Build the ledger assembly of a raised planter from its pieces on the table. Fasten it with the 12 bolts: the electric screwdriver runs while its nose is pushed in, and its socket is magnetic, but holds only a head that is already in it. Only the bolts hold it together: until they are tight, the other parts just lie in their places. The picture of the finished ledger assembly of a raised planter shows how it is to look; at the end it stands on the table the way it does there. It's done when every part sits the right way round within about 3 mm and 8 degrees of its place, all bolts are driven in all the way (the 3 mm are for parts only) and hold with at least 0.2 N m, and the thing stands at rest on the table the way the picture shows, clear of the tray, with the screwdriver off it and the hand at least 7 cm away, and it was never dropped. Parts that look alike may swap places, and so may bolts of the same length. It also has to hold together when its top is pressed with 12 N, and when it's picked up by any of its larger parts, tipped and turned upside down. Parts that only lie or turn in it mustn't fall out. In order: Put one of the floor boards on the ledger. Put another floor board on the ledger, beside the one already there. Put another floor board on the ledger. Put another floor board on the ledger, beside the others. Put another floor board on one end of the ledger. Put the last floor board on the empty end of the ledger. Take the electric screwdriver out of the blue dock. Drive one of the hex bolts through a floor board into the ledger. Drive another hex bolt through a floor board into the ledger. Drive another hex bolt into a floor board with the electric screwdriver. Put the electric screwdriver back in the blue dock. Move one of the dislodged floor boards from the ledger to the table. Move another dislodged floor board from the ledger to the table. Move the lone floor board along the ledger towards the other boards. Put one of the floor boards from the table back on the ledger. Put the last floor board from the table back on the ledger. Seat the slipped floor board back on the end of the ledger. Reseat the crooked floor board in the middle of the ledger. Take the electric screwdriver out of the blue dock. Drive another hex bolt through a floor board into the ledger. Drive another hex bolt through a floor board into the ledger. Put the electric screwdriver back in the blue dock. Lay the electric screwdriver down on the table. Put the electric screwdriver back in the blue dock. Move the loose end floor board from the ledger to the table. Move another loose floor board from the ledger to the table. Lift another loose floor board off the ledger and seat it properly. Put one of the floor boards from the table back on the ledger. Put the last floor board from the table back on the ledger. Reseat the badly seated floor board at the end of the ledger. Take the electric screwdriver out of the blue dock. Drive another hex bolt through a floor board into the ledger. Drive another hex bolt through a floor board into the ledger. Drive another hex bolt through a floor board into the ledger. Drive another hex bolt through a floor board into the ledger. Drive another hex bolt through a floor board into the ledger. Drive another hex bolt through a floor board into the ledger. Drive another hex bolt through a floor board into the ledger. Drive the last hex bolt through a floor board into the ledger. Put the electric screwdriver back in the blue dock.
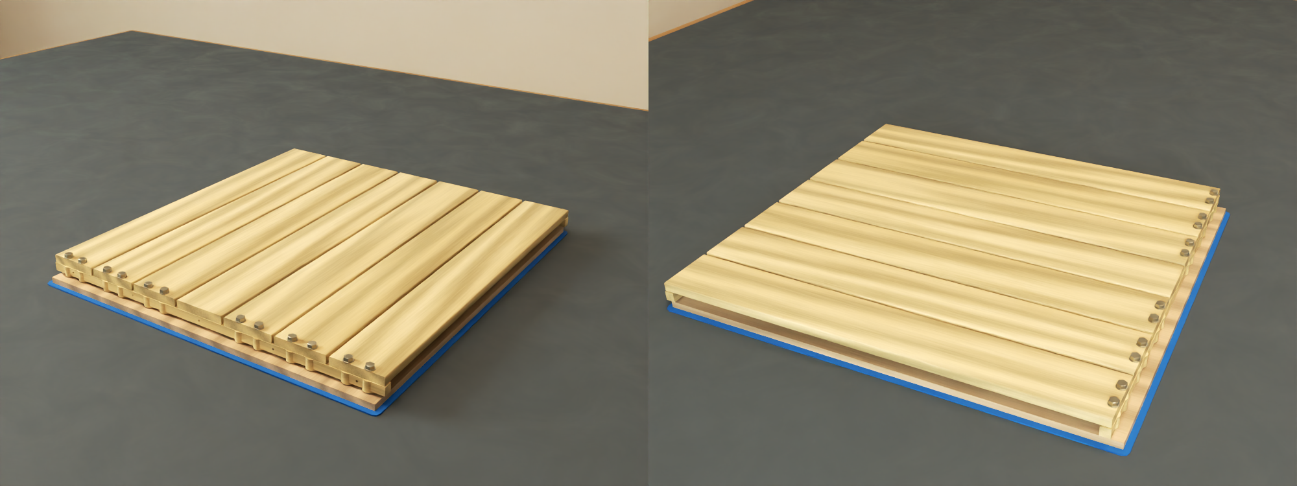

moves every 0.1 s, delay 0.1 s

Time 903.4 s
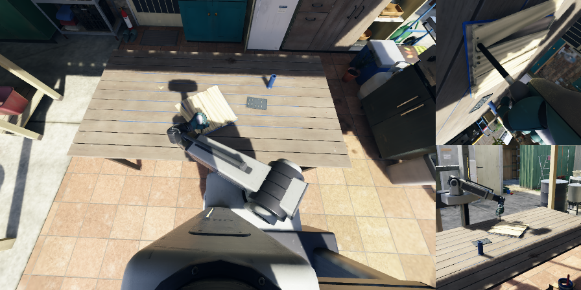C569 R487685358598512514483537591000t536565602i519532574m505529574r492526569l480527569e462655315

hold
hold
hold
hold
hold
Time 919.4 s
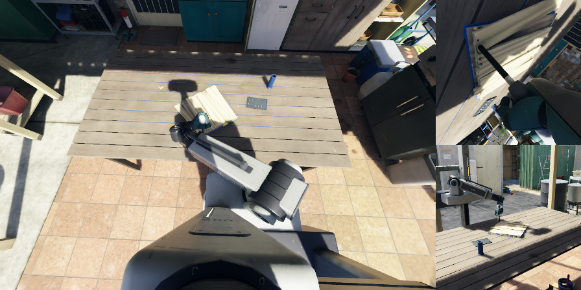C569 R494689355598518513481539590000t536565602i519532574m505529574r492526569l480527568e470656312

hold
hold
Rl502501481
hold
hold
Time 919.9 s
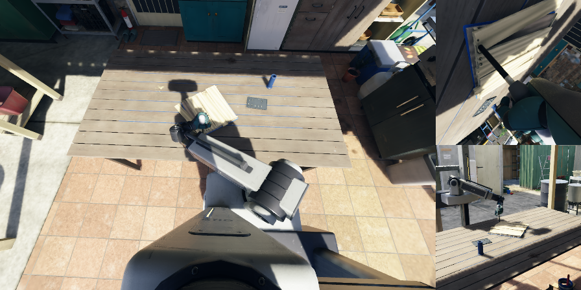C569 R494689355598518513481539590000t536565602i519532574m505529574r492526569l480527568e470656312

hold
hold
hold
hold
hold
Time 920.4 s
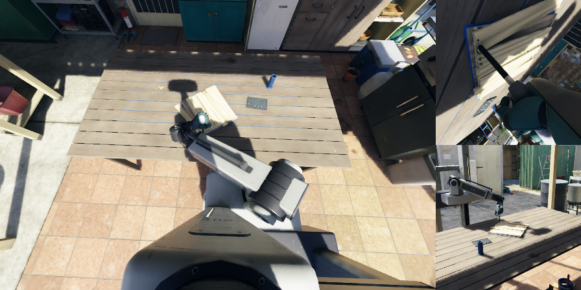C569 R494689355598518513481539590000t536565602i519532574m505529574r492526569l480527568e470656312

hold
hold
hold
Rl503502481
hold
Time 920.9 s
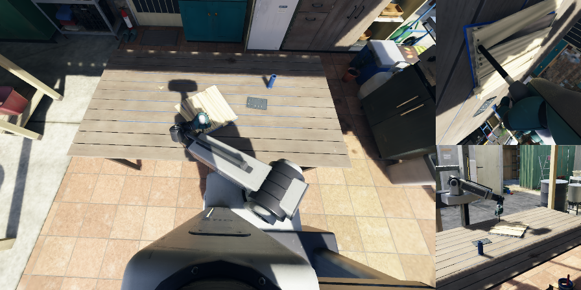C569 R494689355598518513481539590000t536565602i519532574m505529574r492526569l480527568e470656312

hold
hold
hold
hold
Rr500503484l502501481
